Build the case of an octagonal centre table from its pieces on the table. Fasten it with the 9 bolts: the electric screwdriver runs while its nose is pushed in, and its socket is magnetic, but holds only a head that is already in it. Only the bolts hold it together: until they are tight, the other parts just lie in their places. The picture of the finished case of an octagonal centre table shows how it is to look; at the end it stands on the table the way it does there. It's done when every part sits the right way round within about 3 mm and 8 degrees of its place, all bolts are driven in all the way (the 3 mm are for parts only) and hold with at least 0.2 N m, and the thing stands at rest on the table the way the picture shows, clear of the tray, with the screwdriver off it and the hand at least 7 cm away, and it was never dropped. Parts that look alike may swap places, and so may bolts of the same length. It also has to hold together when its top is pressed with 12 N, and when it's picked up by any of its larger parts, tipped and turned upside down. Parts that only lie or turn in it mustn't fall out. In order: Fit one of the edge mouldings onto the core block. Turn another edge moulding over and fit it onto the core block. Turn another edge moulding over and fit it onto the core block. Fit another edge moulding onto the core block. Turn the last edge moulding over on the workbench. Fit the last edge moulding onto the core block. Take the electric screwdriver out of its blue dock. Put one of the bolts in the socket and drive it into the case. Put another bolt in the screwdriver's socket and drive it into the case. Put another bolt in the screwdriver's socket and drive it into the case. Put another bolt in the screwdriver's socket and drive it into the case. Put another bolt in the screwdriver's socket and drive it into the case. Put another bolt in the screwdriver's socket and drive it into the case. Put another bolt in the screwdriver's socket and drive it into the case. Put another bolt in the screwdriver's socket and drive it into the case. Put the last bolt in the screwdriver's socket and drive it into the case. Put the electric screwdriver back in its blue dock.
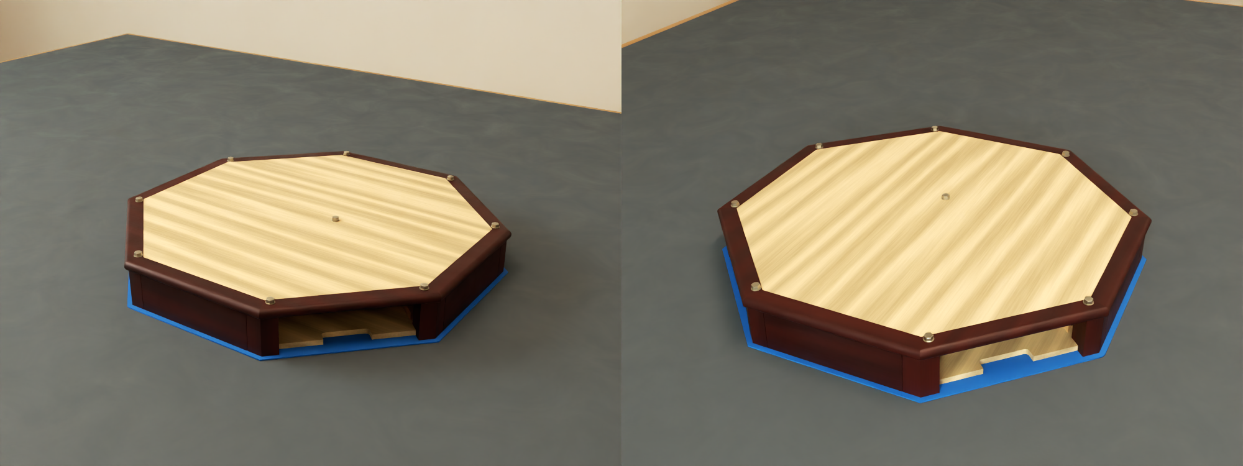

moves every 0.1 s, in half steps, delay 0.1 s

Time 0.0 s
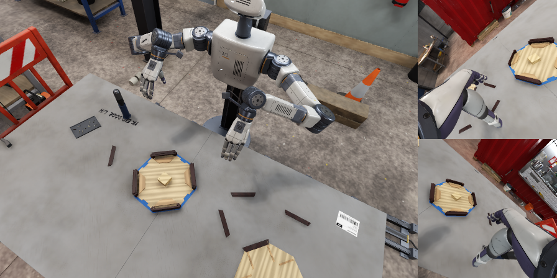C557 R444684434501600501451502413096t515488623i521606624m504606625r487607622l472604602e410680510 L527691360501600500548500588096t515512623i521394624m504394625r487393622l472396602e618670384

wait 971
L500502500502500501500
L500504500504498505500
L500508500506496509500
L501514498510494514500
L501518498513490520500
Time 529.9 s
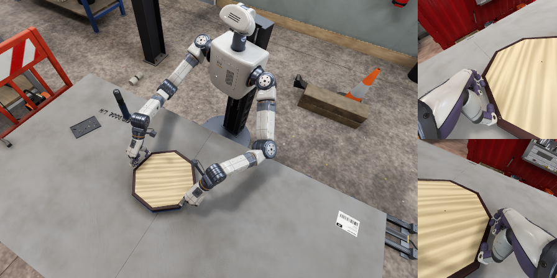C557 R423753372524596483440501420029t516517607i516578607m506544574r490541566l479539559e447729478 L482757328476596518562501579029t516484607i516422607m506456574r490460566l479461560e578731381

hold
hold
hold
Lt500501500
hold
hold
hold
hold
hold
hold
Lt501501501
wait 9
Lt501501500
hold
hold
hold
hold
hold
hold
Li500501500
hold
hold
hold
hold
Li500500501
hold
hold
Lt500501500
Li499499500
hold
hold
Li500499500
hold
hold
hold
hold
Lt501502501
hold
hold
hold
Lt501501500
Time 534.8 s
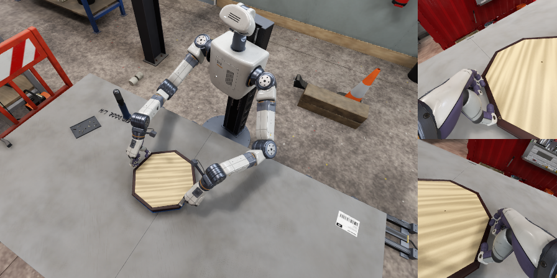C557 R423753372524596483440501420029t516517607i516578607m506544574r490541566l479539559e447729478 L482757328476596518562501579030t516484607i516422607m506456574r490460566l479461560e578731381

hold
hold
hold
hold
hold
hold
Li500501500
hold
hold
hold
hold
hold
Lt501500500
hold
Li500499500
hold
hold
Lt500501500i499499501
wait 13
Lt501501501
hold
hold
hold
hold
Lt501501500
hold
hold
hold
hold
hold
hold
hold
Lt501500500
hold
hold
hold
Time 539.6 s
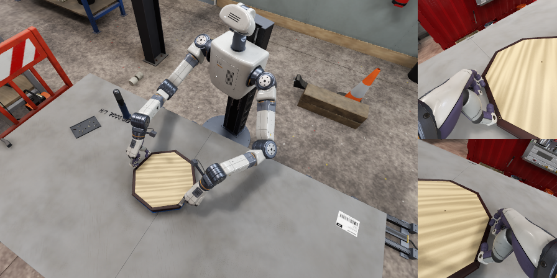C557 R423753372524596483440501420029t516517607i516578607m506544574r490541566l479539559e447729478 L482757328476596517562501579029t516483607i516422607m506456574r490460566l479461560e578732381

hold
hold
hold
hold
hold
Li500498500
hold
hold
Li500499501
hold
Li500500501
hold
hold
hold
Lt501501501
Li499500501
hold
hold
Lt501501500
Li500501500
Lt500501500
hold
hold
hold
hold
hold
hold
Lt501500500
hold
Li500499500
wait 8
Li499500500
Lt501501501
hold
hold
hold
Li500500501
Lt500501500i500500501
Li500501500
Li500500499
Li500499500
Li500499500
hold
hold
hold
hold
hold
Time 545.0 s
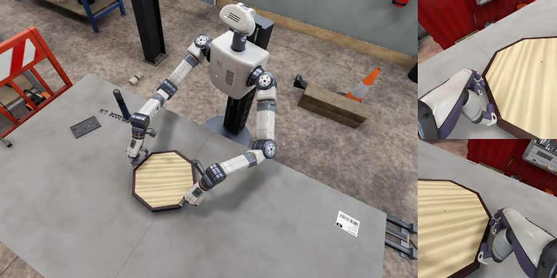C557 R423753372524596483440501420029t516517607i516578607m506544574r490541566l479539559e447729478 L482757328476596518562501579030t516484607i516422607m506456574r490460566l479461560e578731381

Lt500501501
hold
hold
hold
hold
Lt501501500
hold
hold
hold
hold
hold
Li500501500
Li500501501
hold
hold
hold
hold
Li500499500
hold
hold
Li499499500
hold
hold
hold
hold
hold
Li499500501
hold
hold
hold
hold
hold
hold
hold
Lt501500500
Li499499500
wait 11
Li500500501
hold
Lt502501501
hold
hold
hold
hold
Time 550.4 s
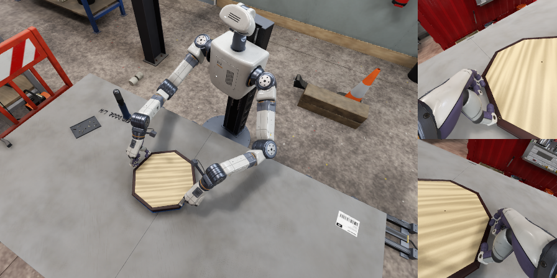C557 R423753372524596483440501420029t516517607i516578607m506544574r490541566l479539559e447729478 L482757328476596517562501579029t516483607i516422608m506456574r490460566l479461560e578731381

Lt501500500
hold
Lt500500501i499499500
hold
hold
Lt500501500
hold
Lt499501501
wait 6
Li499500501
hold
hold
hold
Lt499500500
hold
hold
hold
hold
Li500501500
hold
hold
hold
hold
hold
Li499500500
hold
hold
hold
hold
Li500499500
hold
hold
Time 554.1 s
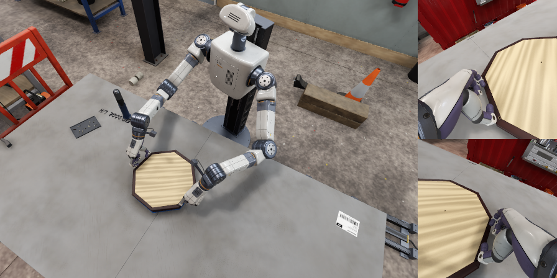C557 R423753372524596483440501420029t516517607i516578607m506544574r490541566l479539559e447729478 L482757328476596518562501579029t515483607i516423607m506456574r490460566l479461560e578731381

Lt499500501
hold
hold
hold
Lt499501501
hold
hold
Li500501500
hold
hold
hold
hold
hold
Li500499500
hold
hold
Lt498501501
hold
hold
hold
Lt499501501
hold
hold
hold
hold
hold
hold
hold
hold
hold
hold
Lt499502501
hold
L500512500
L500512500
hold
Lt500501501
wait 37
Lt500501501
hold
hold
R498492499 L509506494
R500478500 L520498484
R498460499 L523470484
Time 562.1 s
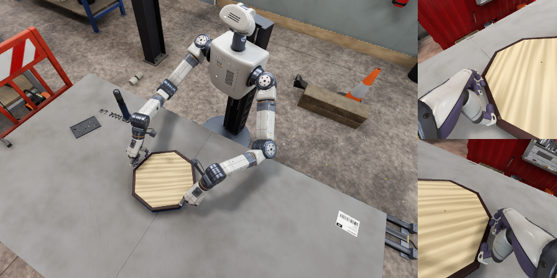C557 R423753372524596483440501420029t516517607i516578607m506544574r490541566l479539559e447729478 L482757328476596518562501579029t515483607i516422607m506456574r490460566l479461560e578731381

R500448500 L514434490t501500499
R500448500 L504422498
R500458500 L500436500
R499476497 L500464500
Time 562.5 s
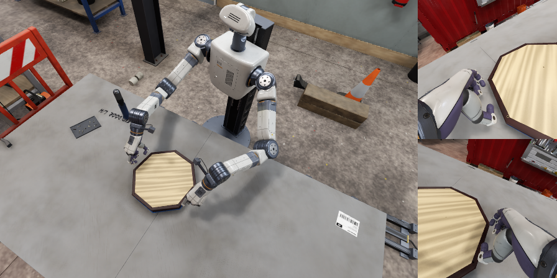C557 R423744372524596483440501420029t516517607i516578607m506544574r490541566l479539559e445725477 L485747326476596517561501579030t516484607i516422607m506456574r490460566l479461560e579727379

L500484500
L500496500
hold
hold
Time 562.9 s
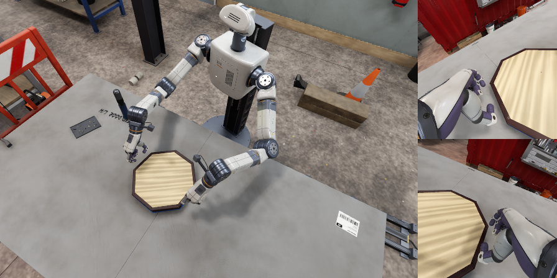C557 R423740372524596483440501420029t516517607i516578607m506544574r490541566l479539559e445723476 L485742326476596517561501579030t516484607i516422607m506456574r490460566l479461560e578725378

hold
L500502500
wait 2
R500496500 L500496500
R500486500e496484502 L500486500e501482498
R500468500e496466502 L500468500e501464498
R500450500e499450502 L500450500e500448500
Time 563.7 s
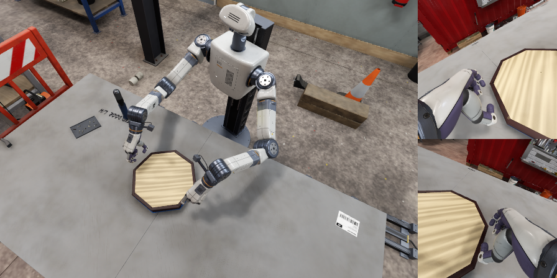C557 R423740371524596483440501420029t516517607i516578607m506544574r490541566l479539559e445722476 L485742326476596518561501579030t516484607i516422607m506456574r490460566l479461560e578725378

R502440501e502442501 L502442501e499442502
R500438500e502438501 L500440500e499438502
R500442500e502438501 L500442500e499438502
R498452499e503446502 L500450500e498446503
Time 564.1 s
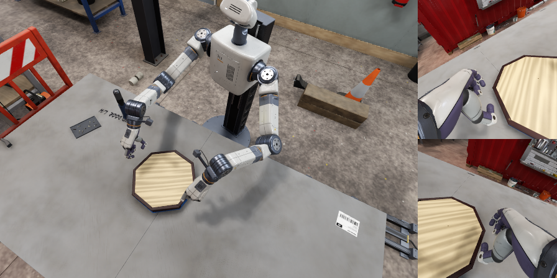C557 R423729371524596483440501420029t516517607i516578607m506544574r490541566l479539559e444712476 L485731326476596518561501579030t516484607i516422607m506456574r490460566l479461560e579714378

R499466502e503462502 L500466500e498460506
L500486500
hold
hold
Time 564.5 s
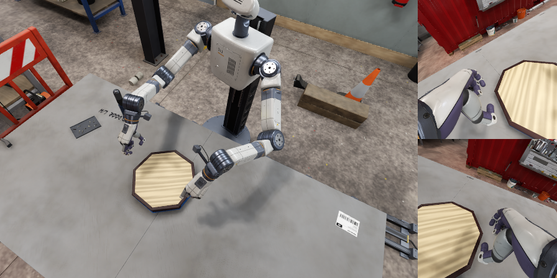C557 R423721372524596483440501420029t516517607i516578607m506544574r490541566l479539559e445703476 L485723326476596517561501579030t516484607i516422607m506456574r490460566l479461560e578706378

hold
hold
hold
hold
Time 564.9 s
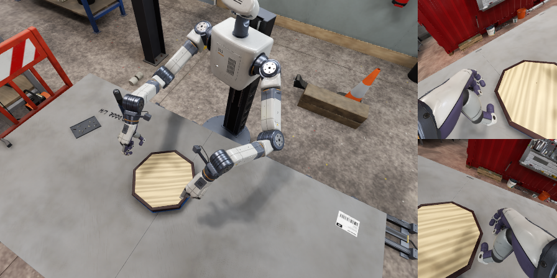C557 R423721372524596483440501420029t516517607i516578607m506544574r490541566l479539559e445704476 L485723326476596518561501579030t516484607i516422607m506456574r490460566l479461560e578706378

hold
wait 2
B500498500
B502491500
B505482500
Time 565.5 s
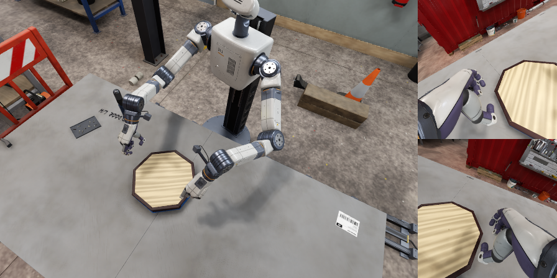C557 R423721372524596483440501420029t516517607i516578607m506544574r490541566l479539559e445704476 L485723326476596518561501579030t516484607i516422607m506456574r490460566l479461560e578706378

B508472500
B510463499
B511454499
B513447499
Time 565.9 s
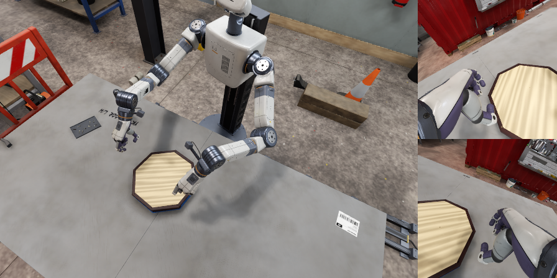C557 R413721377524596483440501420029t516517607i516578607m506544574r490541566l479539559e435704482 L475724331476595518562501579030t516484607i516422607m506456574r490460566l479461560e568706383

B516442500
B517438500
B517435499
B518432499
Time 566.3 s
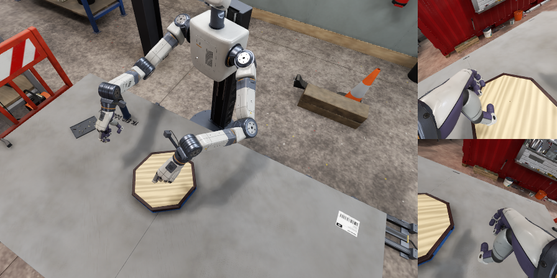C557 R390721389524596483440501420029t516517607i516578607m506544574r490541566l479539559e413704494 L453723343476596518562501579030t516484607i516422607m506456574r490460566l479461560e546706395

B518433499
B517435500
L501500498 B517437500
B516441499
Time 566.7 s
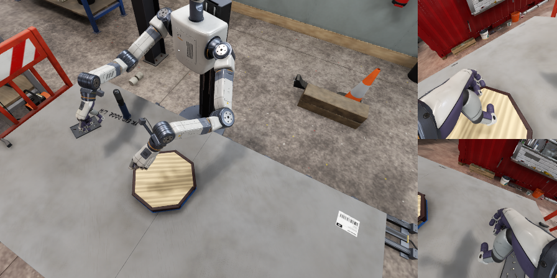C557 R364721404524596483440501420029t516517607i516578607m506544574r490541566l479539559e386704509 L426723358477596518562501579030t516484607i516422607m506456574r490460566l479461560e520706410

B514447499
B512453499
B510461500
B509469500
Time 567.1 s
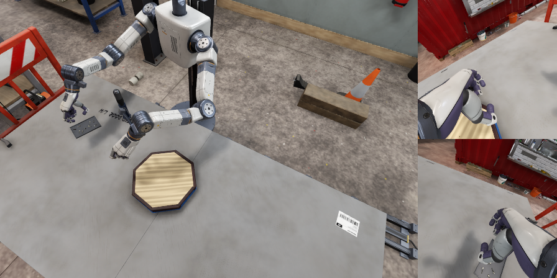C557 R342721416524595483439501420029t516517607i516578607m506544574r490541566l479539559e365704520 L404723370477596518562501578030t516484607i516422607m506456574r490460566l479461560e498706421

B506478500
B503488500
hold
hold
